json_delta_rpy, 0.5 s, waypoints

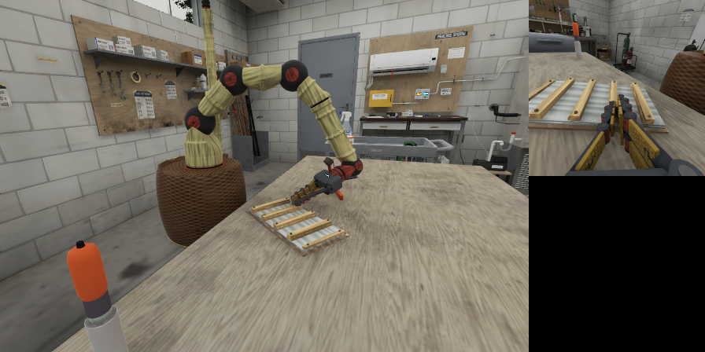R 479 -60 803, -57 -77 -30, -82 56 13, 3. Base. Camera 712 -817 1141, -41 86 -29, 91 42 -3

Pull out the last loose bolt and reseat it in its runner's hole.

{"arm": {"position": {"x": 1.0, "y": -0.5, "z": -0.8}, "rotation": {"roll": -0.1, "pitch": -0.3, "yaw": 0.1}, "grip": 0.03}, "base": {"forward": 0.0, "left": -0.3, "turn_left": 0.0}}
